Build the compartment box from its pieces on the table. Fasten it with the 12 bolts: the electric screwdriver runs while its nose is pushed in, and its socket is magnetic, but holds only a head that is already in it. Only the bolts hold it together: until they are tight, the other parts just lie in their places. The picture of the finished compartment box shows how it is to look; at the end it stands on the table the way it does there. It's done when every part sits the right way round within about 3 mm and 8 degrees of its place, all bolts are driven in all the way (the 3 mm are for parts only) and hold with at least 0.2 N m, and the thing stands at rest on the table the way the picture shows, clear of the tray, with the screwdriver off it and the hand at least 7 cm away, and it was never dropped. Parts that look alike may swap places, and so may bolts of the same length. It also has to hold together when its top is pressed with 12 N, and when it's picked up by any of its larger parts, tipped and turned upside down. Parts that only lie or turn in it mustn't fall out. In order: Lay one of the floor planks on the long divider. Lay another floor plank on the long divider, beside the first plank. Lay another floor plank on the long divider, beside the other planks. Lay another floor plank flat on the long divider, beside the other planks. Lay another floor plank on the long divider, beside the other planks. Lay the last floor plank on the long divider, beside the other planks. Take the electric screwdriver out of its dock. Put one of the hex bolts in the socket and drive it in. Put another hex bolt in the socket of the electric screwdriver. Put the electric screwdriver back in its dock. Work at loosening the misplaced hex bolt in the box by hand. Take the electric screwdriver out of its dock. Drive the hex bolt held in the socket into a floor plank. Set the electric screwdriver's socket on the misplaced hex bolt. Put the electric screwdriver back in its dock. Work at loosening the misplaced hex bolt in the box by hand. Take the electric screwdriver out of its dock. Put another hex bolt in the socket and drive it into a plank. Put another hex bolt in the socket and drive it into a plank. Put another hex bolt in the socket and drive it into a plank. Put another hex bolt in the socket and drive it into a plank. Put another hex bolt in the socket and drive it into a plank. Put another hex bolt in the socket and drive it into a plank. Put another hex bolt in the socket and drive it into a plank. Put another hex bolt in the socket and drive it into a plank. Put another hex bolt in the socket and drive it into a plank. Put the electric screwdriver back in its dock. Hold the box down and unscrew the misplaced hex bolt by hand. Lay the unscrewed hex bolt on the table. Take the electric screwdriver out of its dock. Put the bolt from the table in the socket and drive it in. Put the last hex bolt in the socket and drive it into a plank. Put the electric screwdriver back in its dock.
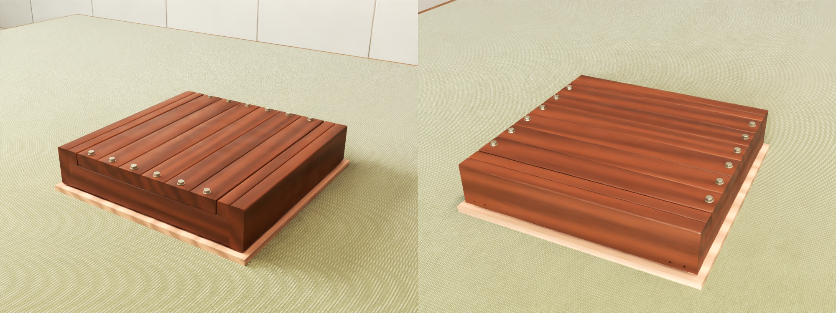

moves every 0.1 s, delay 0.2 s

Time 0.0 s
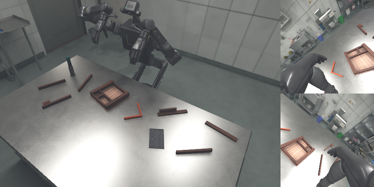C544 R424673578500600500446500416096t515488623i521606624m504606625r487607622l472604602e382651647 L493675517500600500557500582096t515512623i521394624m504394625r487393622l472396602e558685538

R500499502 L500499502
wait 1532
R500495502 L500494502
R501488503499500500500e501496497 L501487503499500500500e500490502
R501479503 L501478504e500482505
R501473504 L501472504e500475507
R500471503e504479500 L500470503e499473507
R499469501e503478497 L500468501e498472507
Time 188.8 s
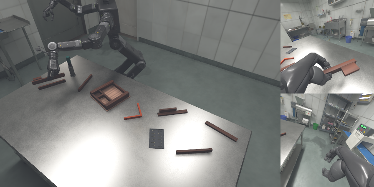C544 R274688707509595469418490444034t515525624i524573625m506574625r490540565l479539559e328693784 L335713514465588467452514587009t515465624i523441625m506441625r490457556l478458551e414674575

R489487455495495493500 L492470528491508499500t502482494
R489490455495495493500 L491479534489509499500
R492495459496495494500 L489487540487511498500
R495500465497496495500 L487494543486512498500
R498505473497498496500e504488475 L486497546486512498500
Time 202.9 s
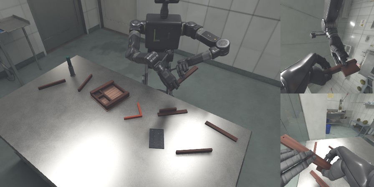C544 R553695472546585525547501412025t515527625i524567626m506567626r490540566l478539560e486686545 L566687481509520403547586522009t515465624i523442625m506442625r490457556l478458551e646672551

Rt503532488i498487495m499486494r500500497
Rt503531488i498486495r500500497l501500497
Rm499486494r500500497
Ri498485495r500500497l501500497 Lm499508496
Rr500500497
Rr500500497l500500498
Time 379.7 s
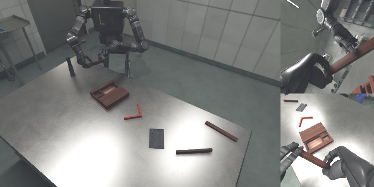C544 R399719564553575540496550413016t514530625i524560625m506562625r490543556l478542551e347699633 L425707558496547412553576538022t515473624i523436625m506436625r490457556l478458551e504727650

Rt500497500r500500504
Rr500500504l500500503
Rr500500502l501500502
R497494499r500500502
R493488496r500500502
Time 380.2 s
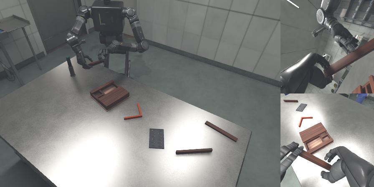C544 R399719564553575540496550413037t515521625i524572625m506572626r490541563l478539558e347699633 L425707558496547412553576538022t515473624i523436625m506436625r490457556l478458551e504727650

R487483495499500501500l500500501 L500498503m499516492
R483482496497499502500r500499501 L500497505
R478483501494498503500 L502497505501499501500
R475484506492498504500 L503498505502497502500m500516493
R471487512490497506500 L505501503504495503500
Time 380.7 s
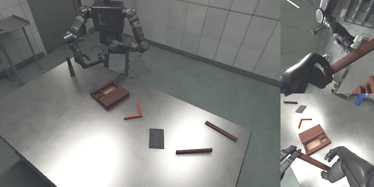C544 R395715562552575540495549413037t515521625i524572625m506573626r490541565l479539559e345695632 L425707559496547412553576538022t515473624i523436625m505436625r490457556l478458551e504727650

R469489518487496508500 L506504501506493505500
R468491522486495509500 L509506498508490507500t503470489
R468492523486495509500 L511508496510488508500
R468492524485495509500 L513509495511487508500
R468492524485496509500 L513510494511487509500e485504498
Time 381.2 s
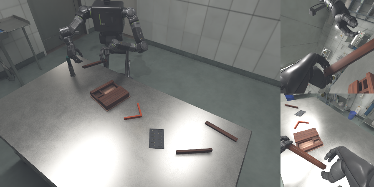C544 R379708567541588525496529404037t515521625i524572625m506573626r490540566l479539560e331699639 L429708559501554416543575549022t515473624i523436625m506436625r490457556l478458551e501730651

R468491525485496509500 L513511494511486509500
R469491525486495509500 L513511494511486509500
R469491524486495509500 L513511494511487509500
R469493523486495509500 L514511494510487508500
R468494523485495509500 L515511494511487508500
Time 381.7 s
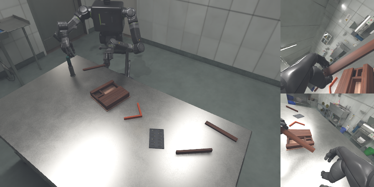C544 R361704578524597502502502400037t515521625i524572625m506573626r490540566l479539560e313703653 L436715556509571430517568571022t515473624i523436625m506436625r490457556l478458551e493732650

R468494524486495508500 L514511495511487509500e489496493
R472494521487496507500 L514510495511487509500e495491489
R476494518489497507500e477491541 L515511493511486509500e498487486
R483495513492498506500 L515511493511486509500e499486485
R489496509494498504500 L514511493511487508500e500486486
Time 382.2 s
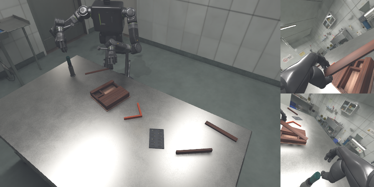C544 R344701588511597478511477403037t515521625i524572625m506573626r490540566l479539560e297703675 L442722554511584447490554584022t515473624i523436625m506437625r490457556l478458551e487731648

R495498506 L515511493511487508500e500486486
L515510493511487509500
L515509494511487509500
L515509494511487509500
L515510494511487509500
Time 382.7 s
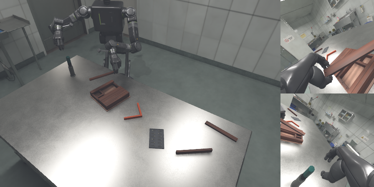C544 R338700592506595469515469406037t515521625i524572625m506573626r490540566l479539560e292700685 L450729551507594468462533586022t515473624i523436625m506437625r490457556l478458551e486724641

L515511494510487509500
R501498501 L514513494509488508500t502470489
L512514495508490506500
L509517496506493505500
L506519498504495503500e500499499
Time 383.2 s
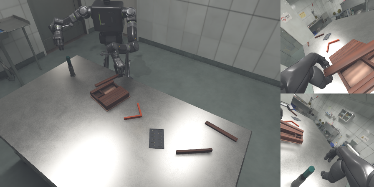C544 R338700592506595470515469406037t515521625i524572625m506573626r490540566l479539560e292700685 L457736548497599486439509579022t515473624i523436625m506437625r490457556l478458551e481721637

L504520499502497502500
L503518500
L501514501
L501510502
L501505501
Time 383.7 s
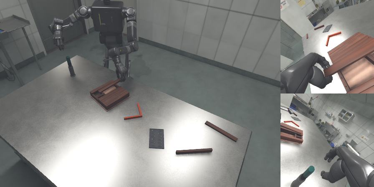C544 R338700592506595470515469406037t515521625i524572625m506573626r490540566l479539560e292700685 L459746547493599493433500574022t514473624i523436625m506437625r490457556l478458551e480721637

L501501501t504480492i499511497m500509497
Lt503489495
Lt502488495i499508497m500506498
R501499501 L501499501t502486494i499510497m500508498
hold
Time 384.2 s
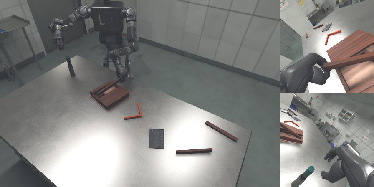C544 R338700592506595470515469406037t515521625i524572625m506573626r490540566l479539560e292700685 L459749547493599493433500574000t516453619i523445623m505448621r490457556l478458551e480722637

Lt502485493i498511496m500509496
Lt502484493i497512496m499509496
Lt502483492
Lm498509496
Lt502482491i497513494m500509495
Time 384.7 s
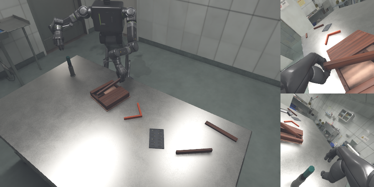C544 R338700592506595470515469406037t515521625i524572625m506573626r490540566l479539560e292700685 L459749547493599493433500574000t517453620i523446624m507450622r490457556l478458551e480722638

Li497514494m500508496
hold
hold
hold
hold
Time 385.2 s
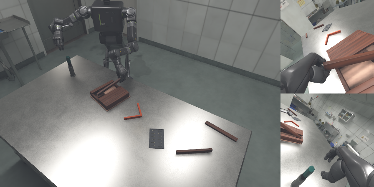C544 R337700592506595470515469406037t515521625i524572625m506573626r490540566l479539560e292700685 L459749547493599493433500574000t516451620i522446625m504456621r490457556l478458551e480722638

hold
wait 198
L501500501
L501503502
L500505503
L500506504
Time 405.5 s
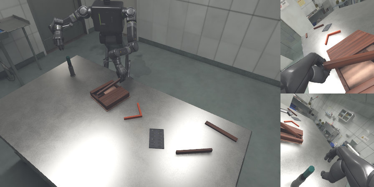C544 R338700592506595470515469406037t515521625i524572625m506573626r490540566l479539560e292700685 L459749547493599493433500574000t516451620i523446625m504456621r490457556l478458551e480722638

L500506504
L500508504
L500508504
L500508505
L500507504
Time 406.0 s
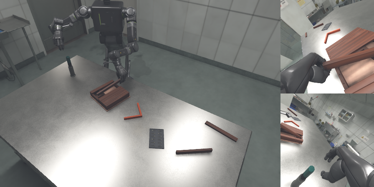C544 R337700592506595470515469406037t515521625i524572625m506573626r490540566l479539560e292700685 L459753548493599493433500574000t516451620i523446625m504456621r490457556l478458551e480724639

L500507504
L500507503
L499507503
L499507503
L500507504
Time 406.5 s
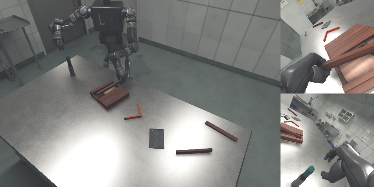C544 R337700592506595470515469406037t515521625i524572625m506573626r490540566l479539560e292700685 L458757550493599493433500574000t516451620i523446625m504456621r490457556l478458551e480726641

L500507504
L500506503
L500505502
L501504502
L500503502
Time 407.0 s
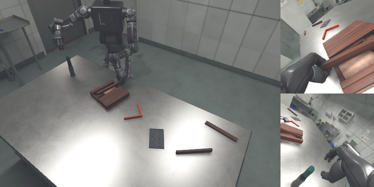C544 R337700592506595470515469406037t515521625i524572625m506573626r490540566l479539560e292700685 L458761551493599493433500574000t516451620i523446625m504456621r490457556l478458551e480728643

L500503502
L500503502
L501503502
hold
L501501501
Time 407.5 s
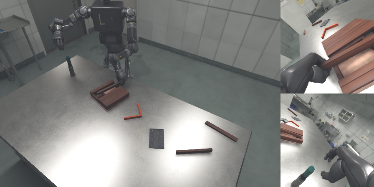C544 R338700592506595470515469406037t515521625i524572625m506573626r490540566l479539560e292700685 L457763552493599493433500574000t516451620i523446625m504456621r490457556l478458551e479728644

hold
hold
L501499501
hold
hold
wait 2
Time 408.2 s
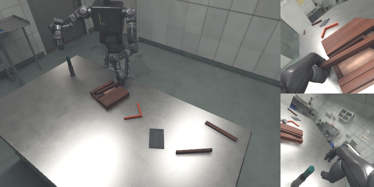C544 R338700592506595470515469406037t515521625i524572625m506573626r490540566l479539560e292700685 L457764552493599493433500574000t516451620i523446625m504456621r490457556l478458551e479729644

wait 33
L503499503
L505499505
L508499508
L509498509
L509498510
L498499497
hold
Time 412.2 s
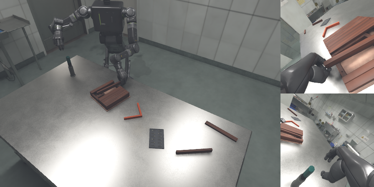C544 R338700592506595470515469406037t515521625i524572625m506573626r490540566l479539560e292700685 L460764555493599493433500574000t516451620i523446625m504456621r490457556l478458551e482731646

L495499496
hold
hold
hold
hold
